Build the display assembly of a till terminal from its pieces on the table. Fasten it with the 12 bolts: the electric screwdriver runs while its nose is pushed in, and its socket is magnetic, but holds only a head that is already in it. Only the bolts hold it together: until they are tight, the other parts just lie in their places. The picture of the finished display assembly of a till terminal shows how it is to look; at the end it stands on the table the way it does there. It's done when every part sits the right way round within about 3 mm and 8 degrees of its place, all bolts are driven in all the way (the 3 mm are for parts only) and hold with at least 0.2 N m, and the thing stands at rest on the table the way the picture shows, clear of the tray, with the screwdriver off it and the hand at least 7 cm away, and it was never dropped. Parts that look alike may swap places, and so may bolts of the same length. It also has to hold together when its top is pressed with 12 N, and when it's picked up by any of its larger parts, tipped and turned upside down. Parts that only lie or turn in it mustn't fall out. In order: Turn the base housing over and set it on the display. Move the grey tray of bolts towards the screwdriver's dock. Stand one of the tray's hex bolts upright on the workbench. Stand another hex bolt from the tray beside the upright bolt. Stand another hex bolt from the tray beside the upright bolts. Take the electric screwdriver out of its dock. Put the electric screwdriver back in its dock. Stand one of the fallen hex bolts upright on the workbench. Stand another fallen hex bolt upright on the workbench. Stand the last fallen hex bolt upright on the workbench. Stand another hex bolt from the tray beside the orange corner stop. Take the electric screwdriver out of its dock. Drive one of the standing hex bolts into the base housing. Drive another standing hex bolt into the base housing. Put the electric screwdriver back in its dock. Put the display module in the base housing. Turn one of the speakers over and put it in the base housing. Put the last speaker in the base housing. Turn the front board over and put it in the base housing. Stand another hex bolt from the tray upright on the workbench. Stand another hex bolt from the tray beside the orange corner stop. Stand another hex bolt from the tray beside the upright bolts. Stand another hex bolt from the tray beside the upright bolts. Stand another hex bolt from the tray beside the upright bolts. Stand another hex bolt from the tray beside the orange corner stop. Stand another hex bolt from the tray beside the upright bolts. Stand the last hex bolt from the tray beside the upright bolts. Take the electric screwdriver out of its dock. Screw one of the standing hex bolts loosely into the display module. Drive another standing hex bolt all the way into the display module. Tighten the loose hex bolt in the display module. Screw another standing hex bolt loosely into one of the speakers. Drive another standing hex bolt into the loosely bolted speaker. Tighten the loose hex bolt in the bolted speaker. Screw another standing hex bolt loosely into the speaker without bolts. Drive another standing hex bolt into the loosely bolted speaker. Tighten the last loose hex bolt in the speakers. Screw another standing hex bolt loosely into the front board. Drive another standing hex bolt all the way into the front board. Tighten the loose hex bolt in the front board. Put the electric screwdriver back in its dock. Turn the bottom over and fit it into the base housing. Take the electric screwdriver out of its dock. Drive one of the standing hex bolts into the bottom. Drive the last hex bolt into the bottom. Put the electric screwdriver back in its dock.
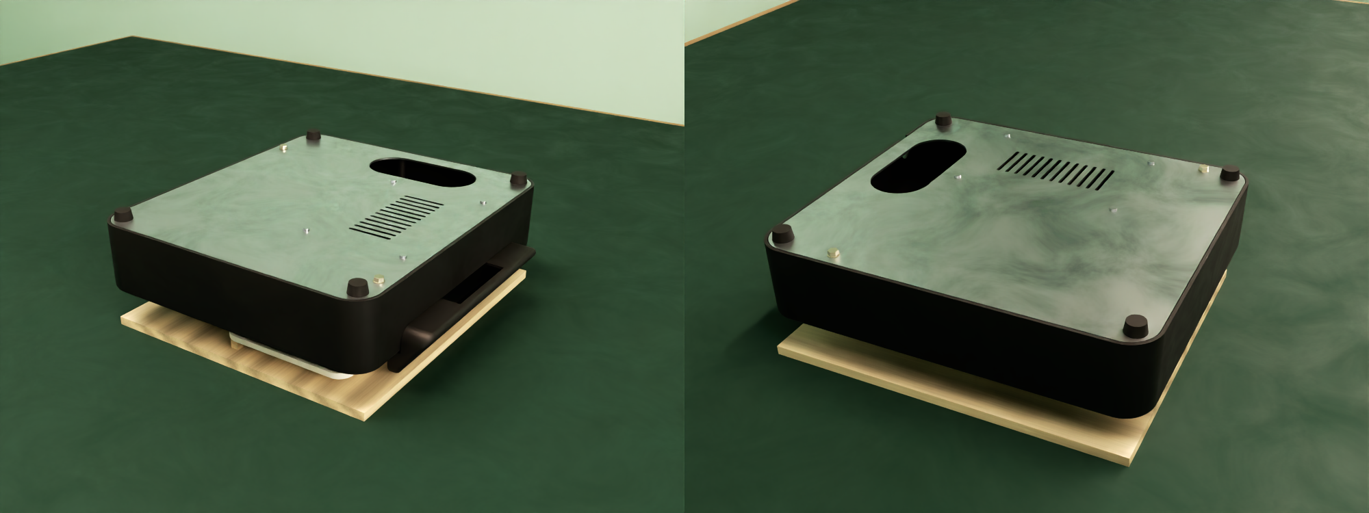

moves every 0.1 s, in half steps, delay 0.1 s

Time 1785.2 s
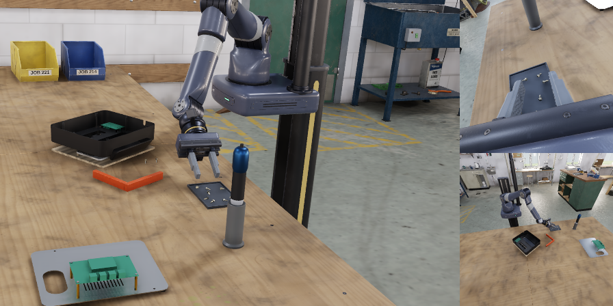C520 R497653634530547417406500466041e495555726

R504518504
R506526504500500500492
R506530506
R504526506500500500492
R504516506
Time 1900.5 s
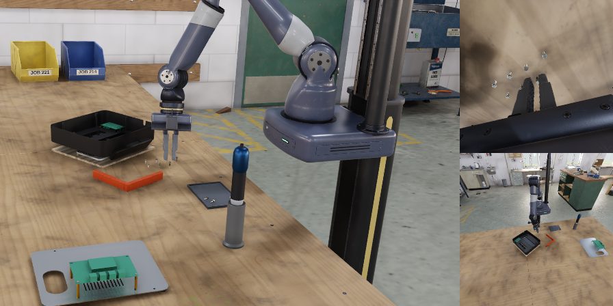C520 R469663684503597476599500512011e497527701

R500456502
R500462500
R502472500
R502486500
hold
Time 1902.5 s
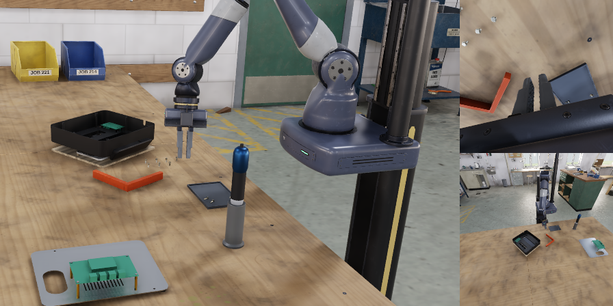C520 R480653662503597476599500513011e516520678

hold
hold
R502498500
hold
hold
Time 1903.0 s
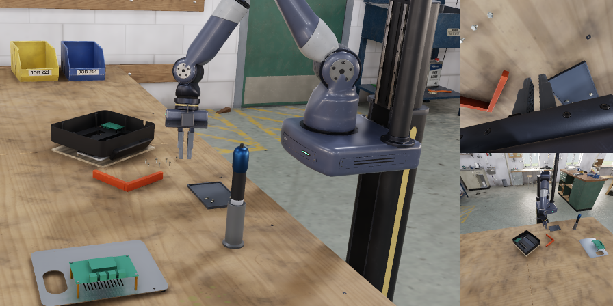C520 R481653660503597476599500513011e516520678

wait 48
R502498498498504498500
R504496496496510496505
R508496492494522492500
R510496488490534486500
R512498484486544482500
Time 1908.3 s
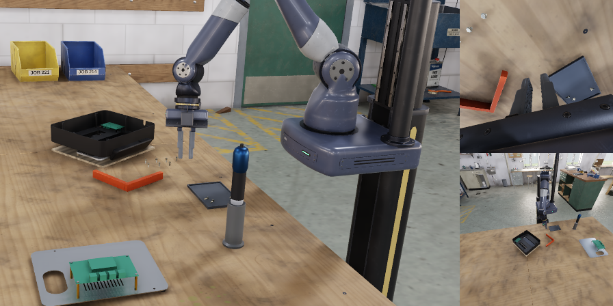C520 R481652659504596473600497504016e516520678

R514498480483550478500
R517496478481554474500
R513496478483552474500
R513498478483552474505
R515500478483552472503
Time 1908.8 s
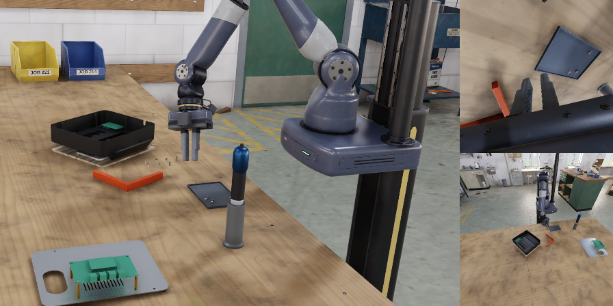C520 R485652654507589456588473461016e514522681

R514498480483550470500
R514496480481550468500
R512498480481548468500
R512498480483548468504
R512496480483548468500
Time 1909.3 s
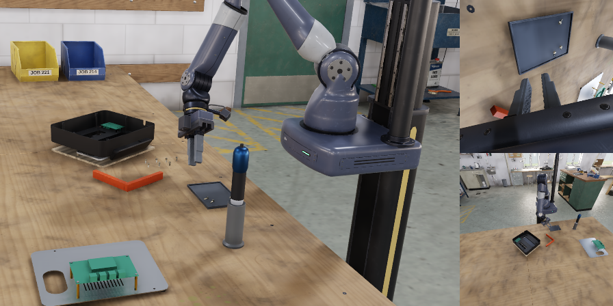C520 R488652648506578438549443434019e511525684

R514496480483546466500
R514496480481546464500
R513496478481546464503
R511498478481544464500
R510498480483544462500
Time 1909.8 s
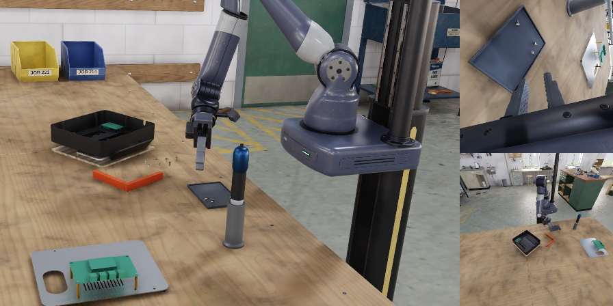C520 R492651642499565424494424435026e507529686

R512496484483544462500
R512496484481544462504
R512498484481542462500
R512498482481542460500
R514496480483542458500
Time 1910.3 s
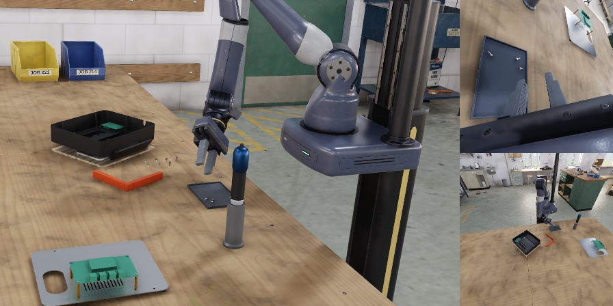C520 R494650637488554417448425459030e503534686

R514498480483542458503
R512500480481542460500
R510500480483540460503
R512500480483540460500
R514500480483542460500
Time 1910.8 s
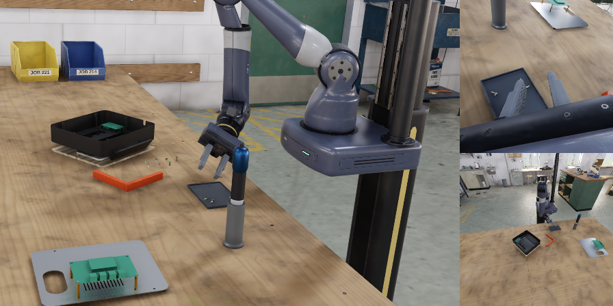C520 R498650631473547416411454503036e500539680

R516502480483542460500
R516502480483540462504
R514508482485534468500
R510514486489528474500
R508516492492518484500
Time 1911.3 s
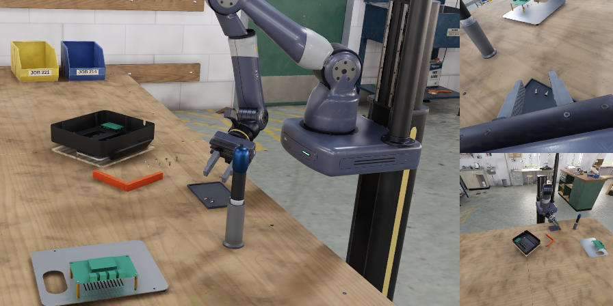C520 R502651626459546421409491542040e499544667

R504514496496508494500
hold
R502502500
hold
hold
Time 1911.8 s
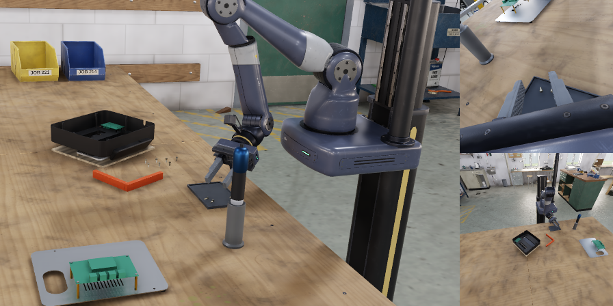C520 R502654624456547423413500549040e498548662

hold
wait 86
R500502502500500500493
R500510502
R502518500500500500492
R502526498500502500492
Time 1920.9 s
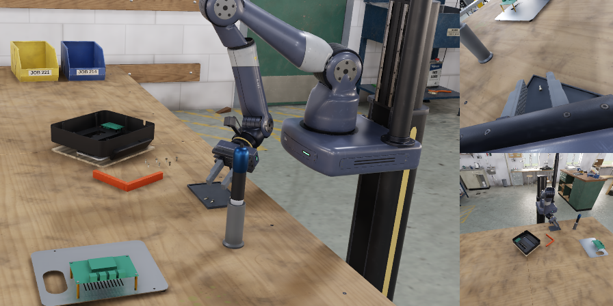C520 R502655625456547423413500549033e498549662

R500530498500502500492
R502524500500500500492
R502516502500500500492
R500506500500500500494
R500500500
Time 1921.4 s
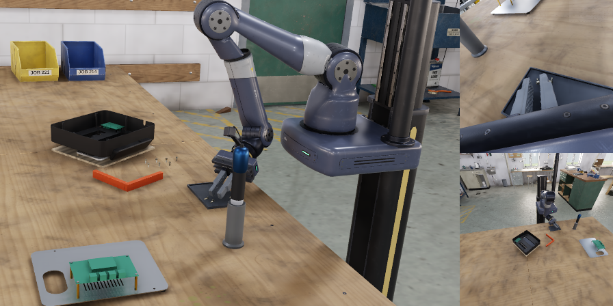C520 R503662624456547423413500550011e495558660

hold
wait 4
R502500502
R502502502
R502506500
R500508500
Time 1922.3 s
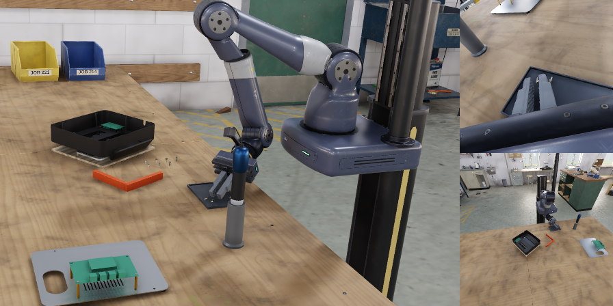C520 R503662624456547423413500550011e495558660

R500506500
R500506502
R500506500
R500506500
R502500500
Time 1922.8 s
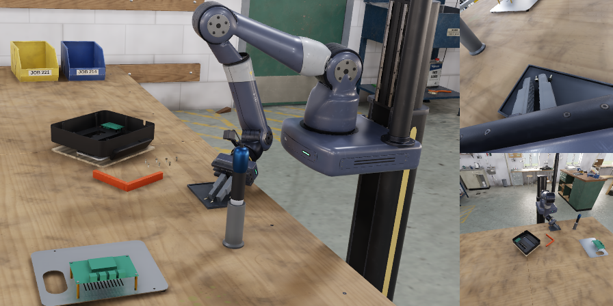C520 R502664624456546423413500550011e494560660

R502500502
hold
hold
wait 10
R500498498
R498498496
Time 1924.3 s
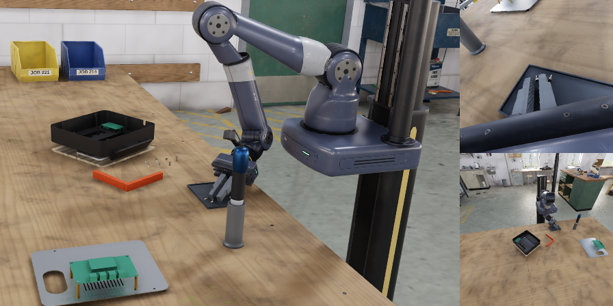C520 R503664624456547423413500550011e494560660

R496498494
R496500494
R496500494
R498498494
R498498496
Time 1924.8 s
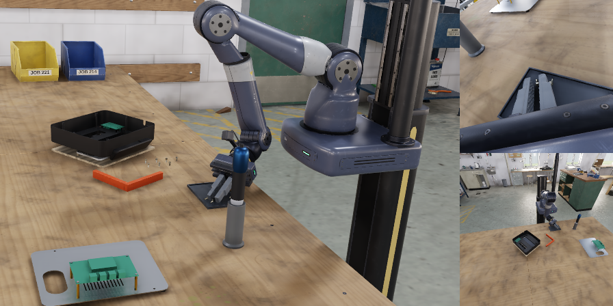C520 R501664622456547423413500550011e495559658

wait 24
R500500500
hold
hold
hold
hold
hold
hold
hold
hold
hold
hold
hold
hold
R502498500500500500496
hold
R500500502500500500497
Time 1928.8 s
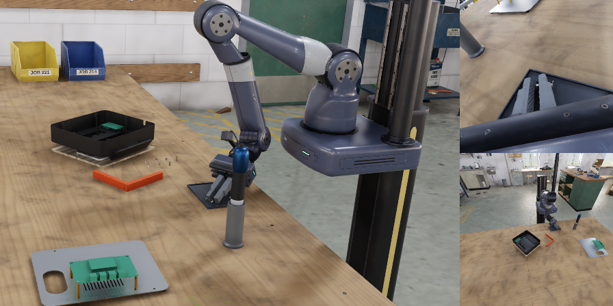C520 R501664622456547423413500550007e495559657

R500500502
hold
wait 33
R502496500
R502490502
R500478504
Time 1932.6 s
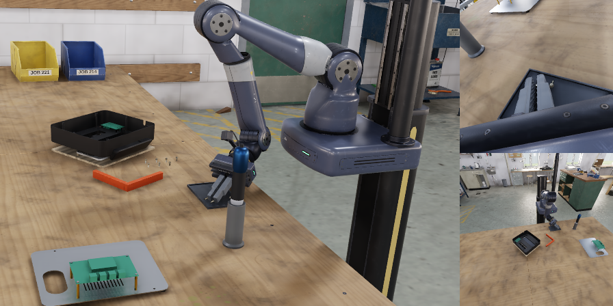C520 R501664622456547423413500550006e495559657

R496466504502498504500
R490462510504490510500
R484466520508480518500
R475474529511472526500
R467484535515464534500
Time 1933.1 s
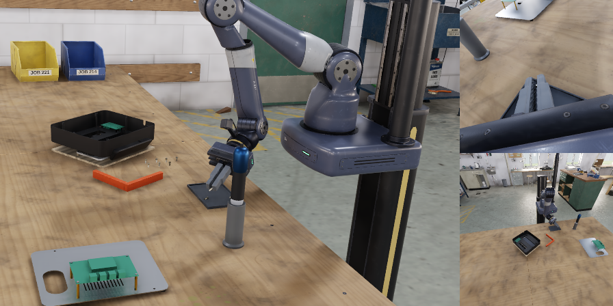C520 R500657623458547422411494545006e498548664

R465492537517460540500
R467498533519458542500
R469502531519458540500
R471502529521458541500
R475500527521460541500
